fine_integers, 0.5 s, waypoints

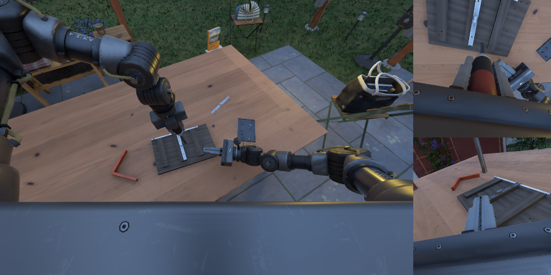R 428 0 96, 16 98 -9, 99 -17 -1, 2. L 452 113 235, 5 -13 -99, 33 -93 14, 32. Base. Head 0 60. Camera 117 -1 753, 50 0 -87, 0 -100 0
42775,16,9578,-14036,-11806,-12775,166,45223,11253,23505,29565,5118,361,3181,0,0,0,-16,10475

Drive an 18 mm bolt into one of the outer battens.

42747,25,9586,-14035,-11811,-12775,0,42595,1805,25262,30808,5350,130,1040,-8,-1,1,5,10464
